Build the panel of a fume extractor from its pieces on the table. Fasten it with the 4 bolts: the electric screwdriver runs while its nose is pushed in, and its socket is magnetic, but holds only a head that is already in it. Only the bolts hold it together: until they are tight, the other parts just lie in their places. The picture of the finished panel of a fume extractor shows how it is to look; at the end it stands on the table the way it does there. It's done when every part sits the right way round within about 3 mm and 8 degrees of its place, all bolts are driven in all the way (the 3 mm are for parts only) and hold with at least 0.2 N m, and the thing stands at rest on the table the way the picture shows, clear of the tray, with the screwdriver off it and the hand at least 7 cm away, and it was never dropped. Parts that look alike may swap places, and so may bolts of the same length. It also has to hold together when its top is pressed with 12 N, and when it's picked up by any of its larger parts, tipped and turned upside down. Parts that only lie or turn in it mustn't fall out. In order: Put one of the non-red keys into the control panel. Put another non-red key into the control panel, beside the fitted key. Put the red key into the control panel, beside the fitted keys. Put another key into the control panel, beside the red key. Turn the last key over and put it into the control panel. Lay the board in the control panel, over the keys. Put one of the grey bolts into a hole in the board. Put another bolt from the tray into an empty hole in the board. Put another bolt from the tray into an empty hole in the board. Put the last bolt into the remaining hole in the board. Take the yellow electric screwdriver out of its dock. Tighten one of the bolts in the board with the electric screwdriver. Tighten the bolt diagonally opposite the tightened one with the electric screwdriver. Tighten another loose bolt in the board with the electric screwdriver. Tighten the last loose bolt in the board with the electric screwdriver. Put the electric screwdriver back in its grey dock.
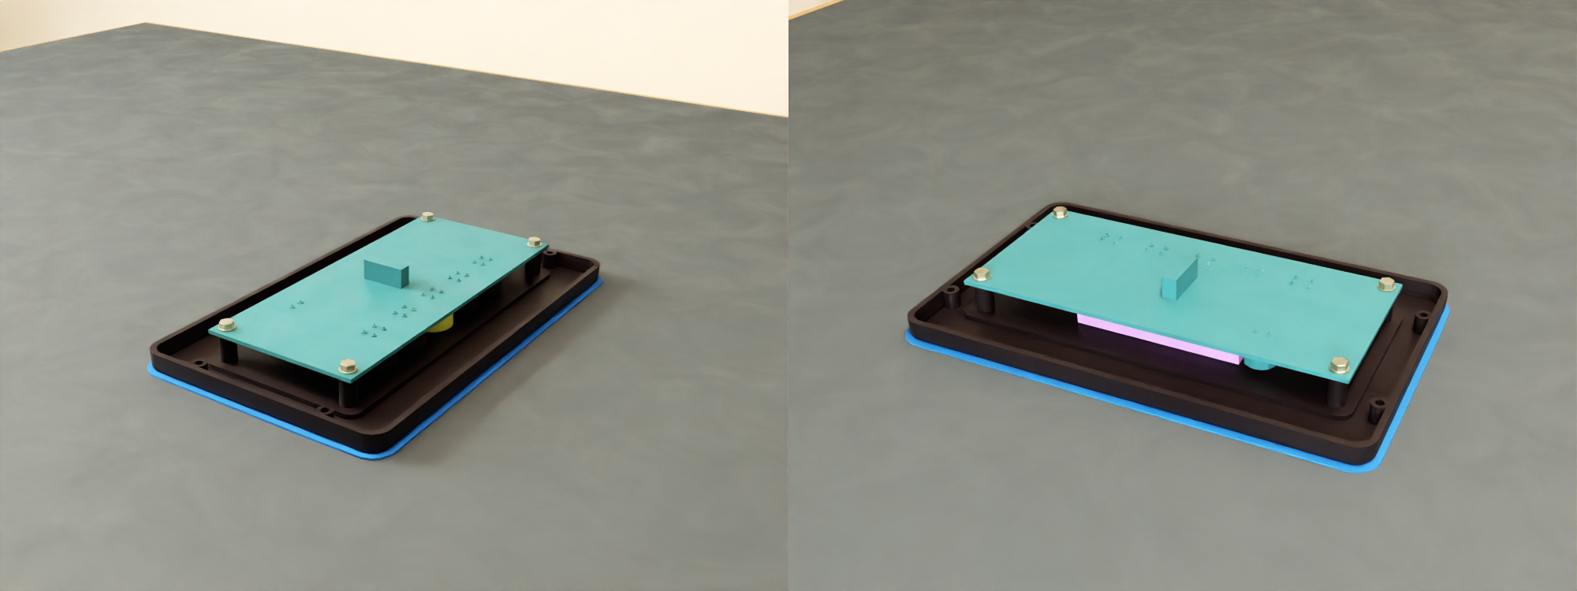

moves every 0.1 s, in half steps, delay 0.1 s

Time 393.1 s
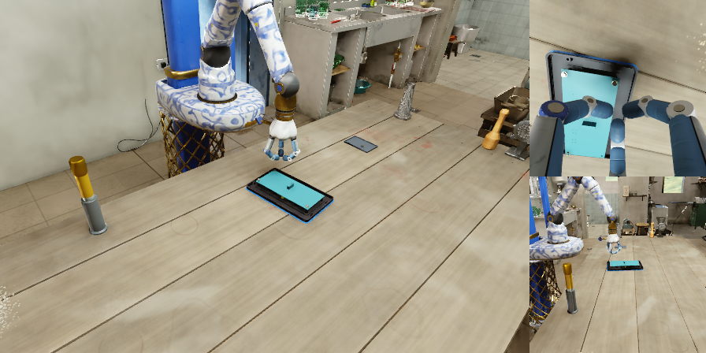C535 R516648494500600500589500546013t500485633i513507633m487507633e479521527

R561502542500544500500
R570502549500552500500
R575502554500558500500
R576502556500560500500
R578502557500560498500
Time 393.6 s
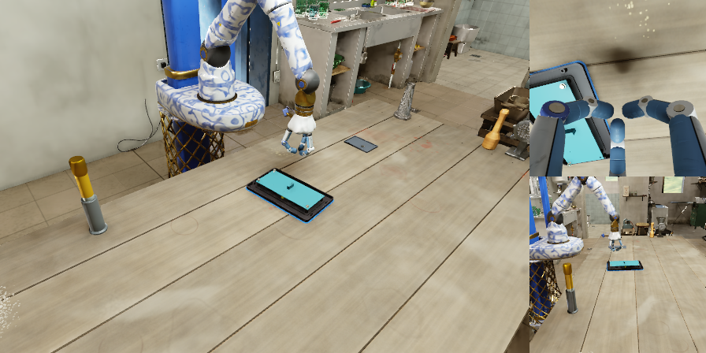C535 R533649506499600500600501501013t500486633i513507633m488507633e492522534

R579502555500560498500
R579504553500560500500
R580506551500560500500
R579506553500560498500
R578506557499560498500
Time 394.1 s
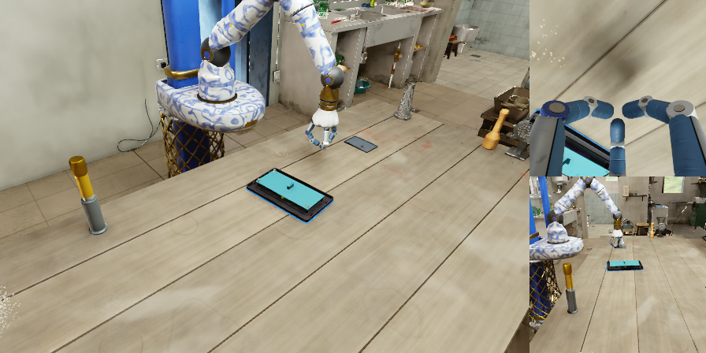C535 R555650521499600501585501447013t500486633i513507633m488507633e506526546

R576504558498560500500
R578502559500560500500
R577504555500558498500
R577506553500560498500
R581508556499560498500
